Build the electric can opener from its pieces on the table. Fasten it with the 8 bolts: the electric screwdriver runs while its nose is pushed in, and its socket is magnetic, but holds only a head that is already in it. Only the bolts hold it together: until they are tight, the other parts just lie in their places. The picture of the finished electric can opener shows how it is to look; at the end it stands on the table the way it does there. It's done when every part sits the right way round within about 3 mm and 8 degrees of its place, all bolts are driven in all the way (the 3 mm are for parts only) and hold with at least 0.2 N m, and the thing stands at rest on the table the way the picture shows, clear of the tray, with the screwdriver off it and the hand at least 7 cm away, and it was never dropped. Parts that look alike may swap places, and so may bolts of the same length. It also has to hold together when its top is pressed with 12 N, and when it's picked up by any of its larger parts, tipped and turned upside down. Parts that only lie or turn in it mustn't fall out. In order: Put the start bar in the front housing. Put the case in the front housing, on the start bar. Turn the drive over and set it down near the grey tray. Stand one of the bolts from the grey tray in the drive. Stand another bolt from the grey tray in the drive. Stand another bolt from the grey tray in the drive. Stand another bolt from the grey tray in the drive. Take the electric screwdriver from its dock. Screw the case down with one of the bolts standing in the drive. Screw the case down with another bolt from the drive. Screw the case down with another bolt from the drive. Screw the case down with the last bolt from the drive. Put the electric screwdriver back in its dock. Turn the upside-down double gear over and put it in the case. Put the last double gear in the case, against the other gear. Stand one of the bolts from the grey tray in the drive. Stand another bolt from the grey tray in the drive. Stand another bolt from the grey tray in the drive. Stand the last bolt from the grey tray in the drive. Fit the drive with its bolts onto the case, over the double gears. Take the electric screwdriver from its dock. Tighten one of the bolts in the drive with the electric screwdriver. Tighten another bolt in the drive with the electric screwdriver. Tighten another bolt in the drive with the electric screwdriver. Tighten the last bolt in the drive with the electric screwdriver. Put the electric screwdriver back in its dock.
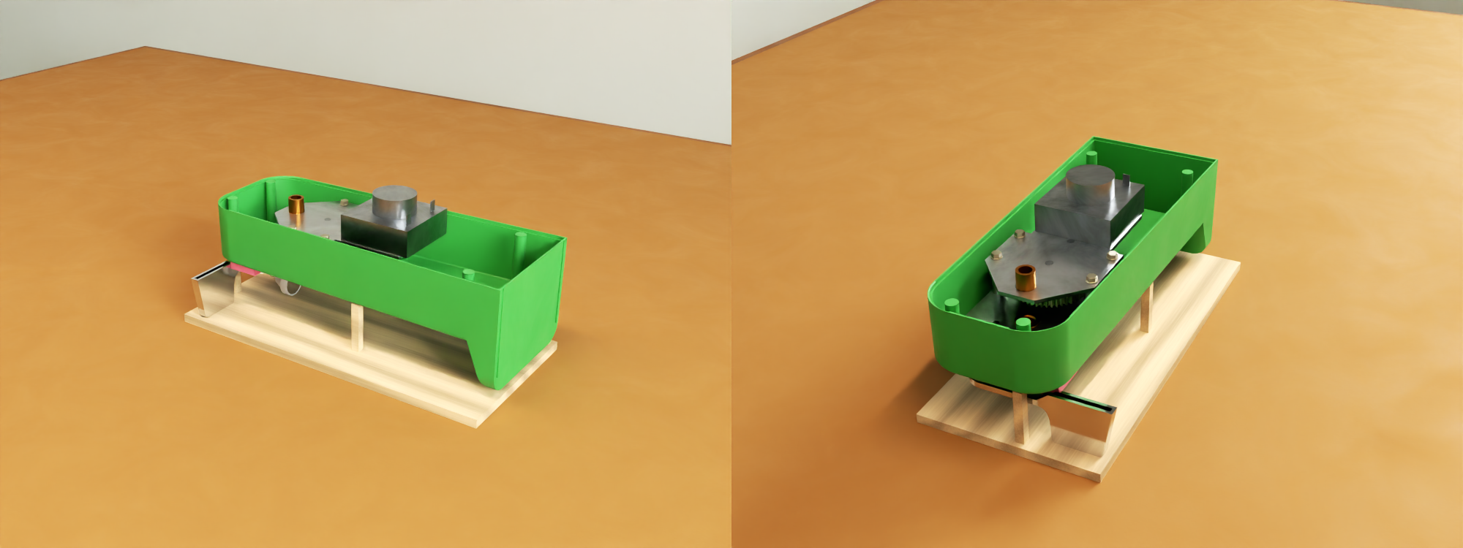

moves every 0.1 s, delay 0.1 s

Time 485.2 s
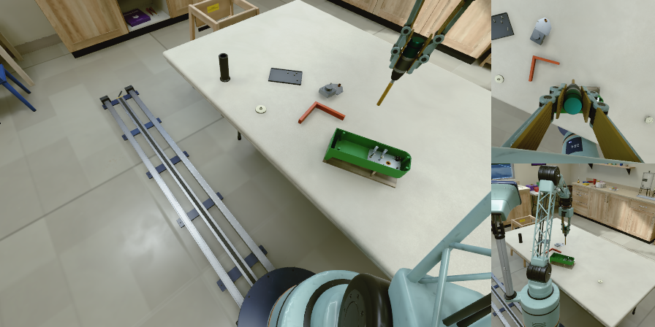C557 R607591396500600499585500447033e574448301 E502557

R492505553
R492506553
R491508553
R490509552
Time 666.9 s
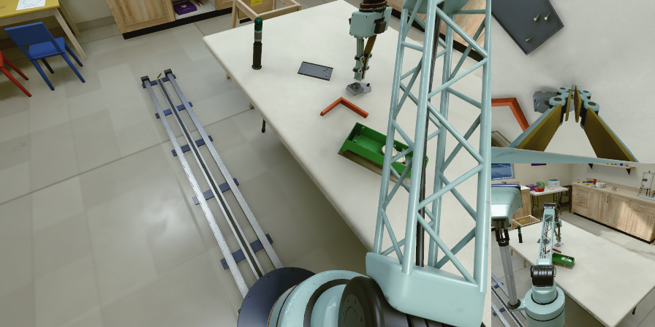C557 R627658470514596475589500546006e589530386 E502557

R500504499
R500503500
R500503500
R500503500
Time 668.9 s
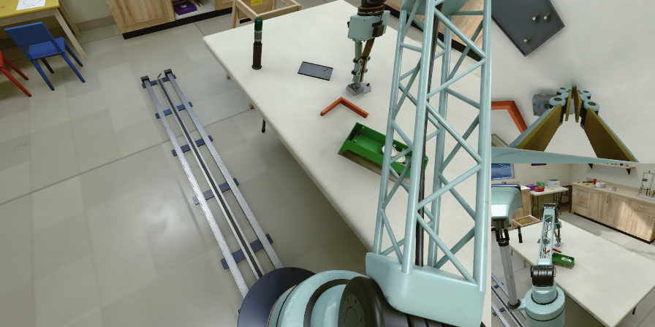C557 R626660470514596475589499547006e589531386 E502557

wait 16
R500500499499500500505
hold
hold
hold
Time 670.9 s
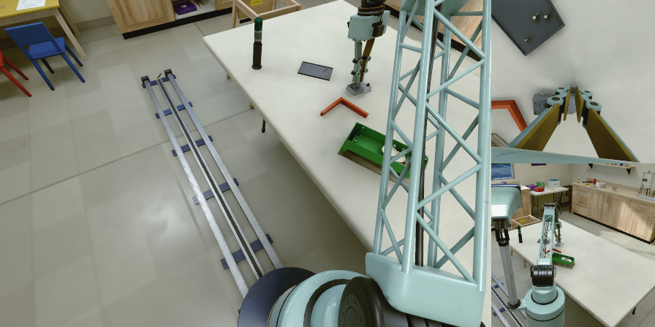C557 R626660469514596474588500547011e589532387 E502557

hold
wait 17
R500499501
R499494503501500500500
R497487505503500500500
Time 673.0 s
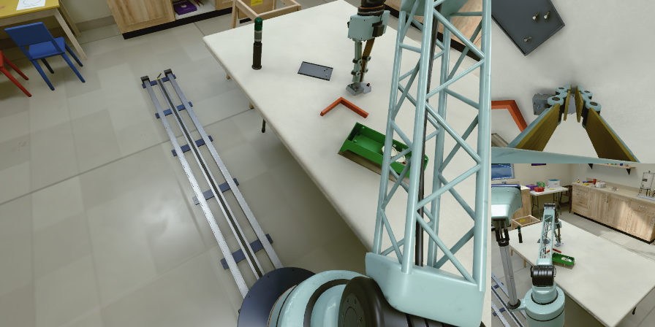C557 R626660470514596474589500547011e589532387 E502557

R493481508507501500500
R490480511512502499500
R485483511518505500500
R481486511523507501500
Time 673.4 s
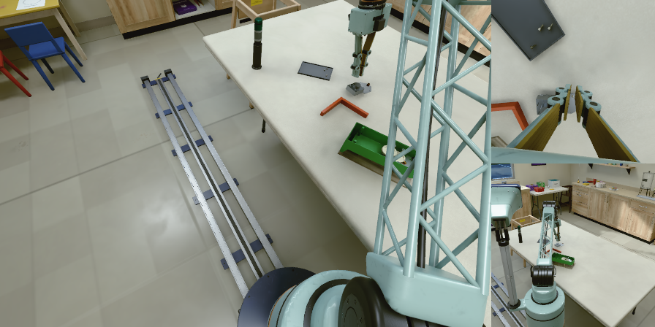C557 R623653474514598485589494544011e586518380 E502557

R480488510526509502500
R480491509527510503500
R481493509527511504500
R480494509526511505500
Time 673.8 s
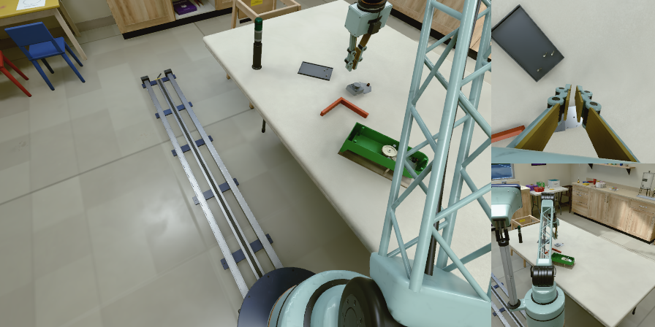C557 R615649478513598518595483528011e582498367 E502557

R480496509525511505500
R481498507525510505500
R480499507524509506500
R479499507524507506500
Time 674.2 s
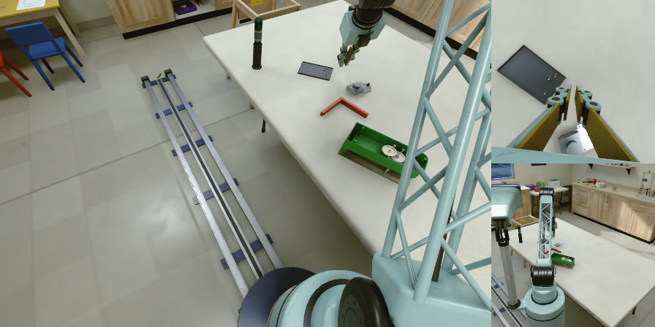C557 R607647482512587548598482507011e579489360 E502557

R479503508523507506500
R476505508523508507500
R477507508521507507500
R483510506518506507500
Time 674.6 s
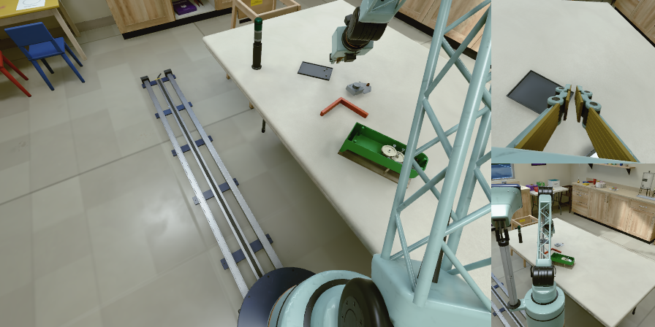C557 R599648485512568572599492491011e576491363 E502557

R487514505513504506500
R491518503508502504500
R496518502
R499515500
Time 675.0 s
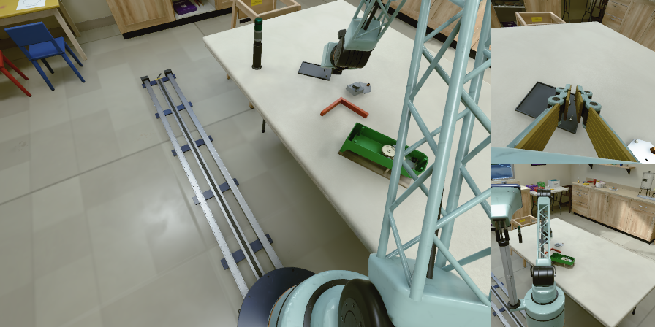C557 R594652486512558581599500485011e575497368 E502557

R500509499
R500503499
hold
hold
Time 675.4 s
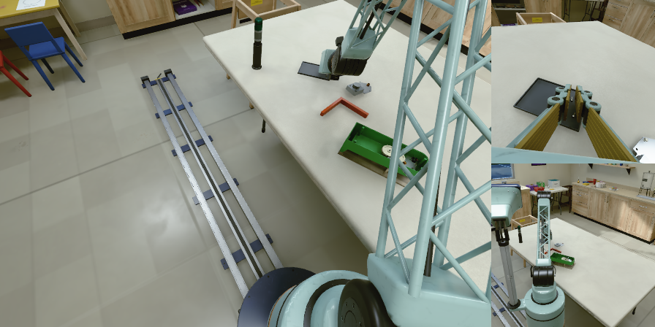C557 R594656486512557581599500486011e575500370 E502557

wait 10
R500503500
R500507500
R500509500
R500506500
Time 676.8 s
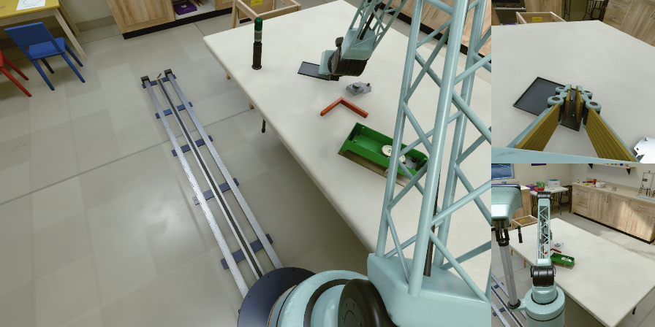C557 R594658486512557581599500486011e575502372 E502557

R500503499
hold
hold
R500500500500500500496
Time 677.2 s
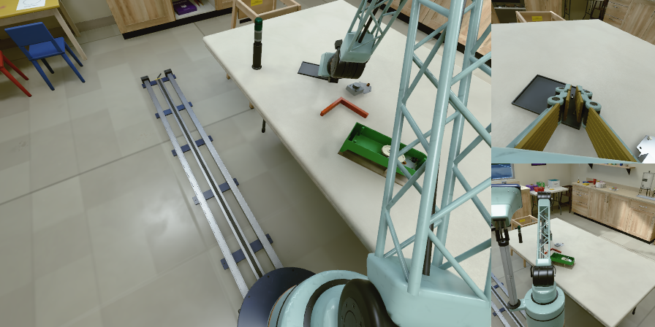C557 R594659486512557581599500486011e576502372 E502557

hold
R500500500500500500496
hold
hold
R500500501499500500497
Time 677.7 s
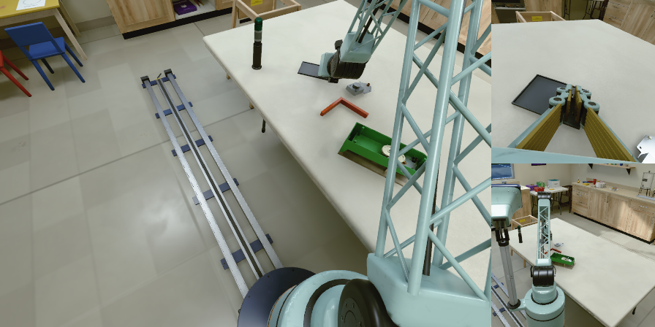C557 R594659486512557581599500486006e576502372 E502557

hold
R500500500
hold
hold
hold
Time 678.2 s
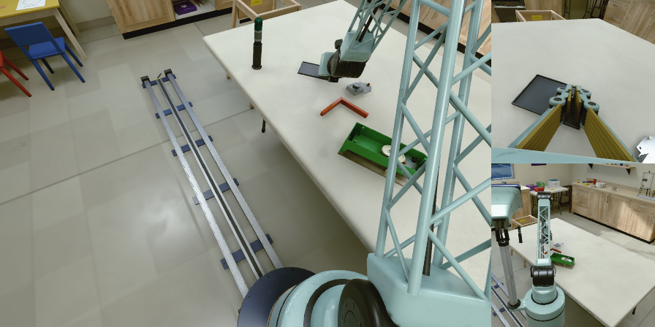C557 R594659486512557581599500486006e575502372 E502557

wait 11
R500496500501500500500
R500490500
R502480499501502502500
R504472497500506506500
R508469492499511511500
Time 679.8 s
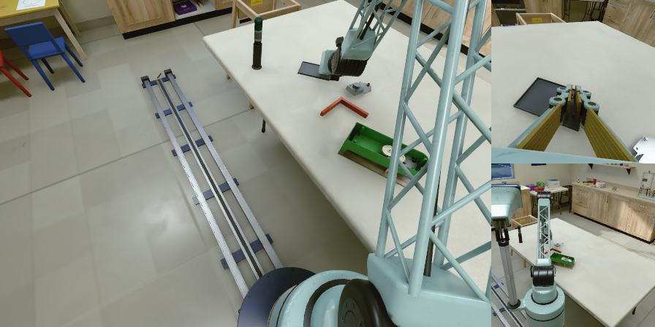C557 R594654486512557582599502484006e575497368 E502557

R512471488497516516500
R517477485496520520500
R518483485495521521500
R518487485495522521500
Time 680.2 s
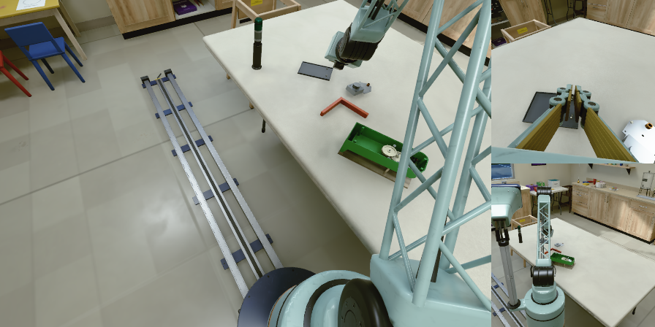C557 R600643481516563576589525461006e575486358 E502557

R518489485495522521500
R519491484495522520500
R520493483495522520500
R520495483494521520500
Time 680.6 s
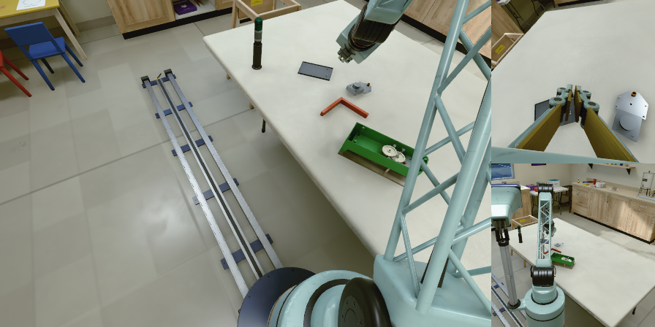C557 R607639474518572567562545435006e578480352 E502557

R521496482493521520500
R522498482493522519500
R521499482493523518500
R523501481492523518500
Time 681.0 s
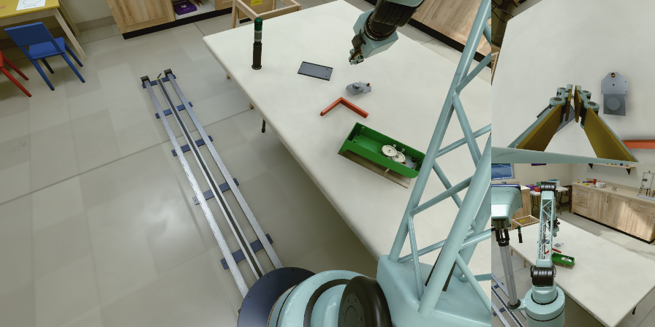C557 R615638467515582555525551418006e583477347 E502557

R524501481492523517500
R521502483493524517500
R518503484493524516500
R518504485493524516500
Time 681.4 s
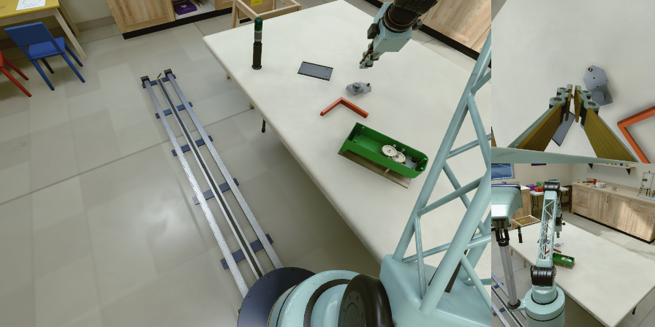C557 R624638459509590543483544412006e590478346 E502557

R517505485493524516500
R517507486493525516500
R516508487493524516500
R516510487493524516500
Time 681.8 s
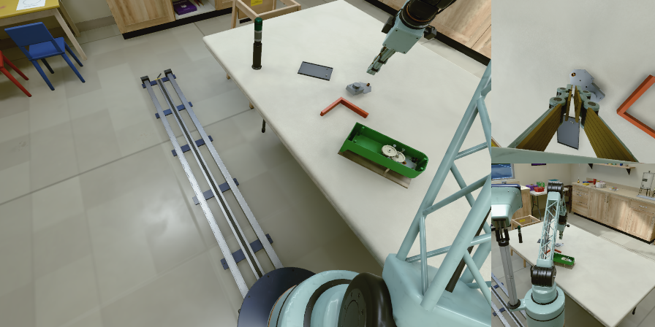C557 R631641453501595532444527422006e598481347 E502557

R516513487492524516500
R515517489492523515500
R513521490492521514500
R508524494493515511500
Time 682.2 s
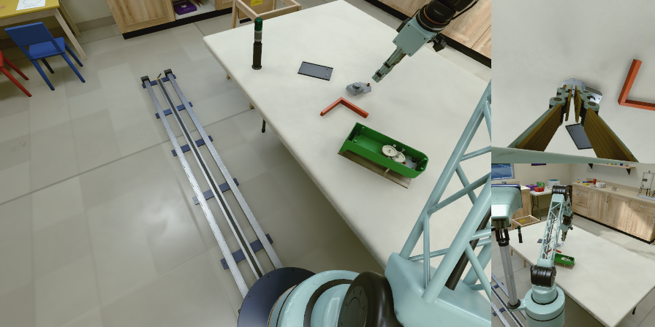C557 R637646448489597523417504444006e608488350 E502557

R503526500495507506500
R499523503497502502500
R499516503
R499509502
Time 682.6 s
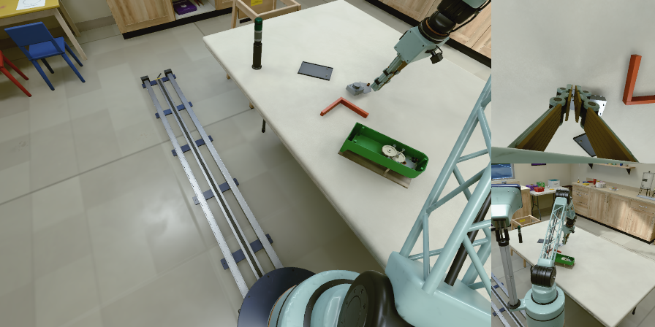C557 R638656448483597518412493453006e612496355 E502557

hold
hold
hold
hold
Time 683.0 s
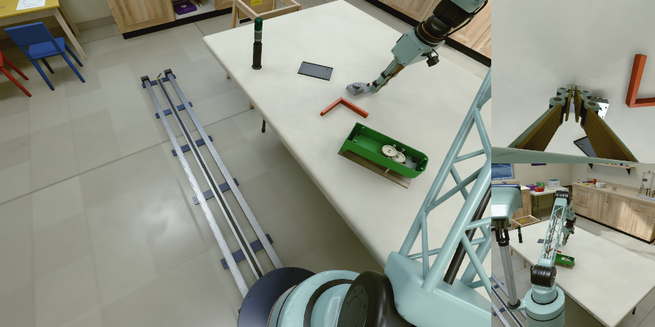C557 R638658448484597519412494452006e612496355 E502557

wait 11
R500502500
R500503500
R499503501
R499502500
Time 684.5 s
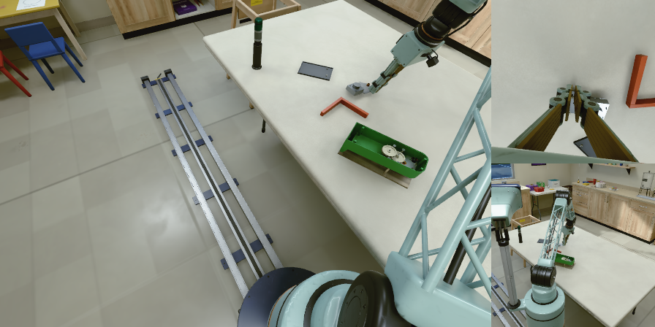C557 R638658448484597519412494452006e612497356 E502557

R499502500
R500503500
R501503499
R502503498
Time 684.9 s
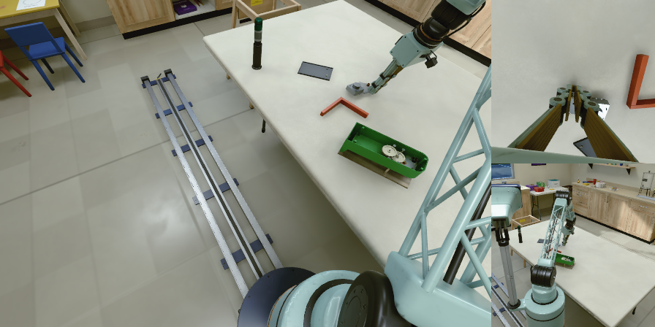C557 R638659448484597519412494452006e612497356 E502557

R502502499
R501501501
R500500500
R500499499500500500500
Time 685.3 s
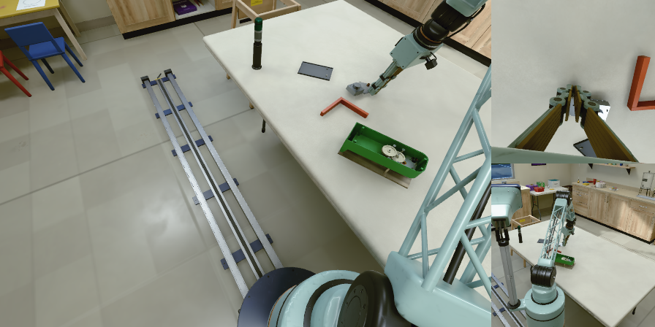C557 R638660448483597518412494452006e613497356 E502557

R501500500
R501500501
R500501501
R499500500
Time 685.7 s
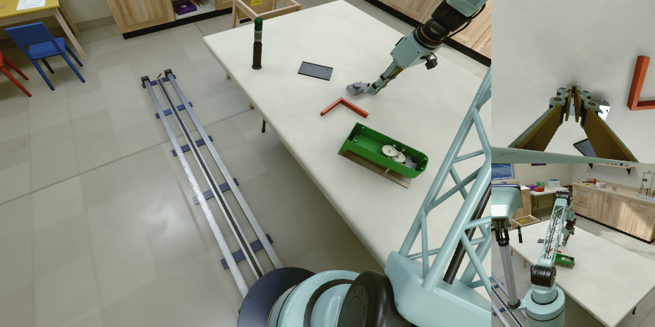C557 R638660448483597518412494452006e613498356 E502557

R500500499
R501500499
R501501500
R500501501
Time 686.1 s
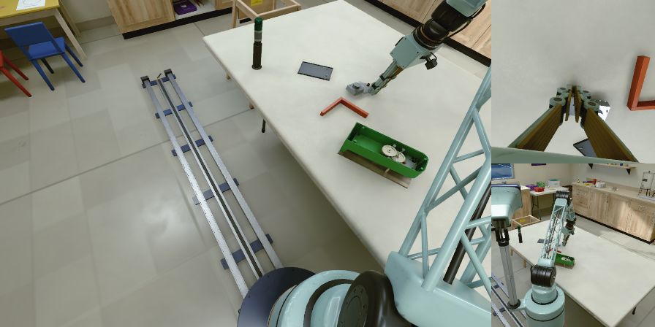C557 R638660448483597519412494452006e613497356 E502557

hold
hold
hold
hold
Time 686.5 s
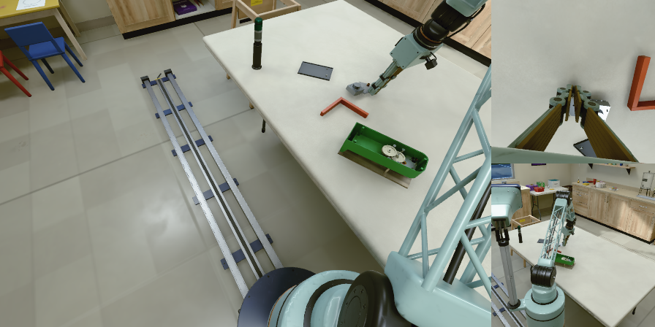C557 R638660448483597518412494452006e613498356 E502557

hold
hold
hold
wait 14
R499501501
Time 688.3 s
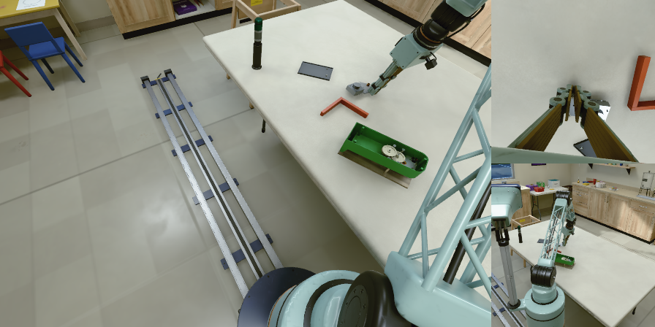C557 R638660448483597518412494452006e613498356 E502557

hold
R500501500
hold
hold
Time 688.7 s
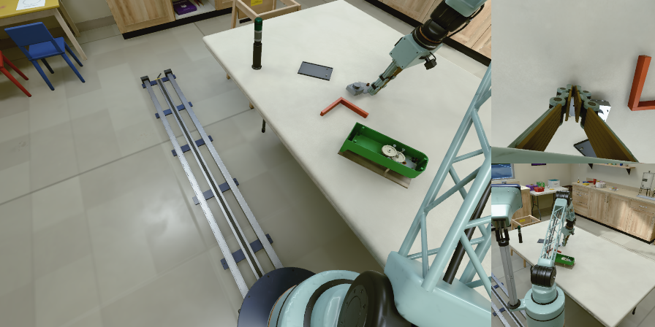C557 R638660448483597518412494452006e613498356 E502557

hold
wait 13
R500500500500500500505
hold
hold
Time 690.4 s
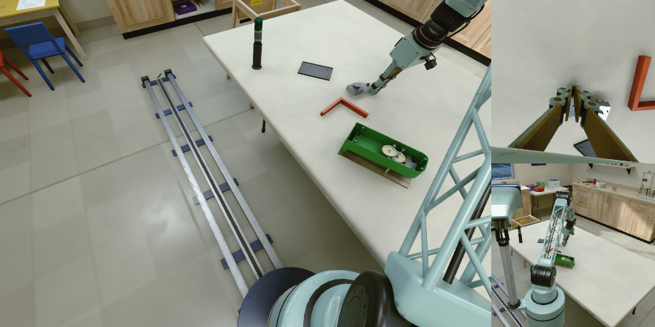C557 R638660448483597519412494452009e613498356 E502557

hold
hold
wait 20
R501496498
R503489495501500500500
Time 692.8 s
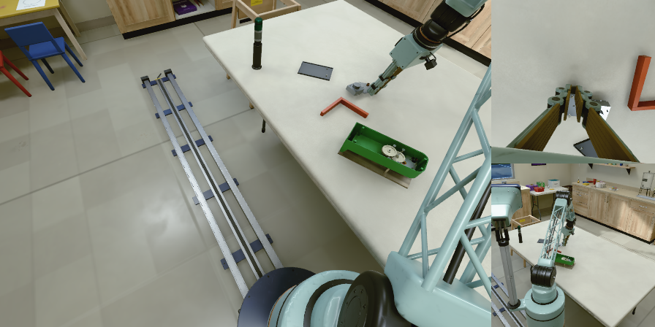C557 R638660448483597518412494452011e613497356 E502557

R503479493502497497500
R502472494504493494500
R497470500506486489500
R493473504507479486500
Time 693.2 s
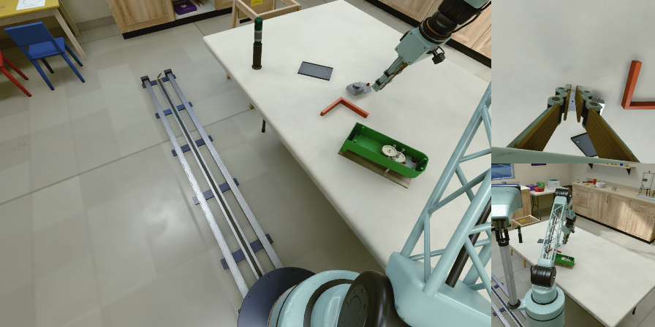C557 R639651446487597522416501447011e611491351 E502557

R488480509506476484500
R487484511506475483500
R486488513505475483500
R486489513505475483500
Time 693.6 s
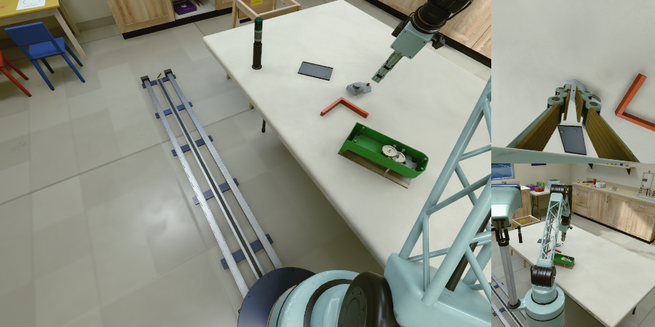C557 R634643450502595530446526420011e598481346 E502557

R486492515505475484500
R486493515505474484500
R486494516506474484500
R484496516506475484500
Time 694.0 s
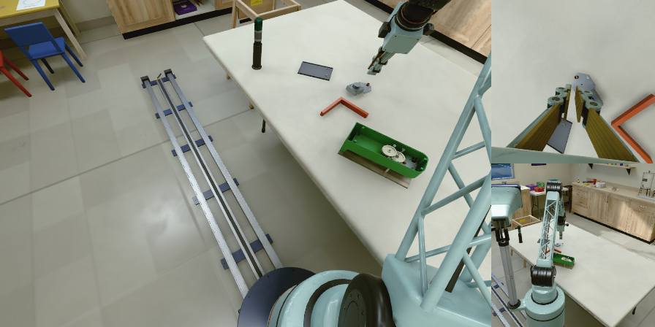C557 R628639457511591539486540410011e591478346 E502557

R483496518507476484500
R480497520508476484500
R480498521508477484500
R480500521507478485500
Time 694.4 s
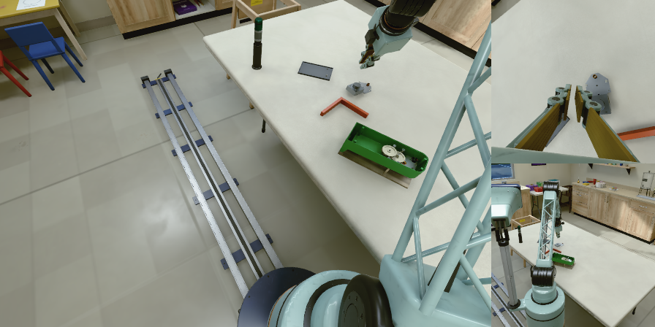C557 R621638465516584552527547416011e585477347 E502557

R480501521507479484500
R479503521508479483500
R479504521507478481500
R481505520506478480500
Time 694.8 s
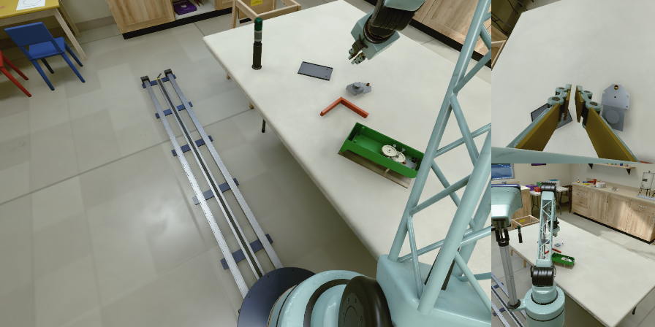C557 R613639473517575564562543434011e581480351 E502557

R482505519506478481500
R482508518506477481500
R483511518506477481500
R482512518506477481500
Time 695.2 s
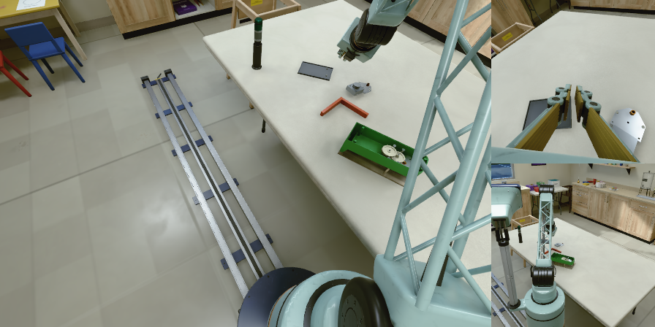C557 R605641481515565575589524461011e579486358 E502557

R482515517506478482500
R483519516506479483500
R486524513505483487500
R492527509503490493500
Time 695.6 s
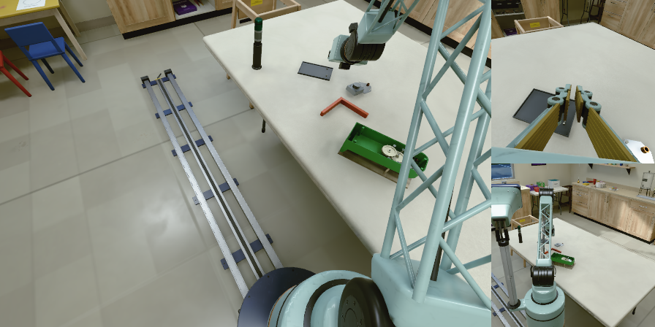C557 R598649488507557582599502489011e580495366 E502557

R497524505501496498500
R500518501
R501510499
R501505499499500500500
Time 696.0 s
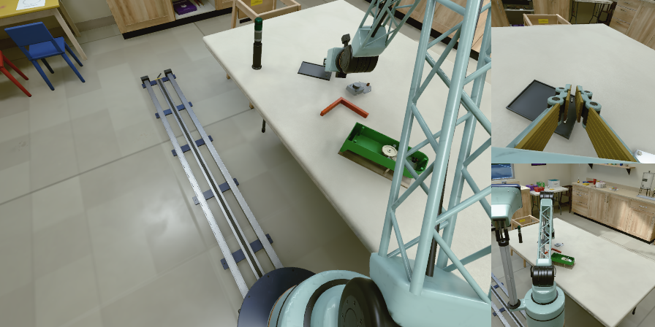C557 R597656489506556582600500493011e581501370 E502557

hold
hold
hold
hold
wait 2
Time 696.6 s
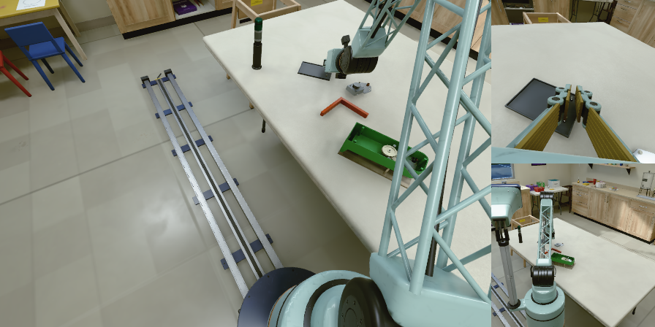C557 R597657489506557582600500493011e581501370 E502557

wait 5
R500502500
R500506500
R500508501
R500506501
R500503501
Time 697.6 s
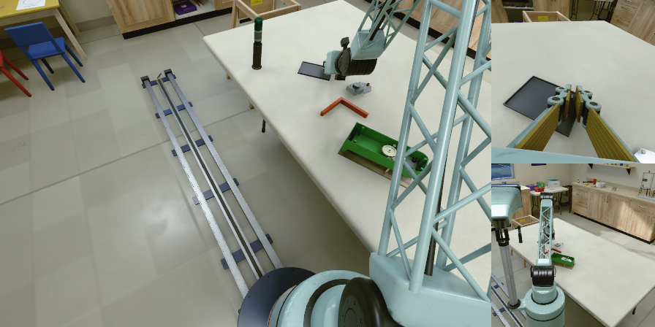C557 R597659489506557582600500493011e581503372 E502557

R500501500
hold
R500501500500500500496
hold
R500501500500500500496
hold
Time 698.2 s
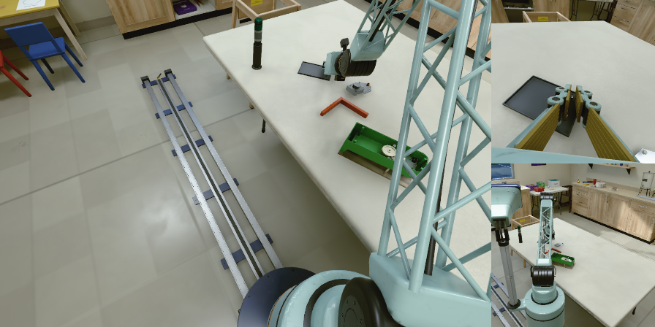C557 R597659489506557582600500493006e582504372 E502557

hold
hold
R500500500500500500497
hold
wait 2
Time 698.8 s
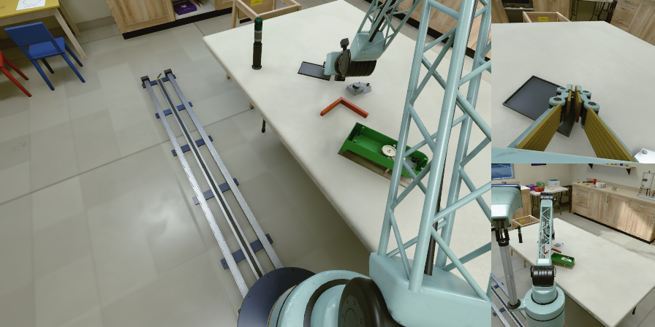C557 R597659489506557582600500493006e582504372 E502557

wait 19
R500498500
R500491501
R500482501500499499500
R502472499496498496500
